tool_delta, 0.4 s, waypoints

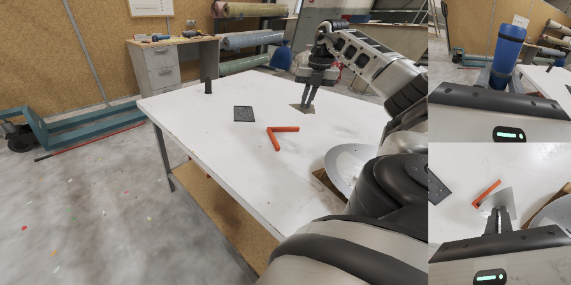R 319 258 549, 0 100 0, 92 0 -40, 7. L -464 131 134, -34 1 94, 94 -1 34, 34. Base. Head -40 38. Camera 397, 0 62 79, 100 0 0

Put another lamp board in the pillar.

R500499500500500500493 L501500500500500500466 B474500500
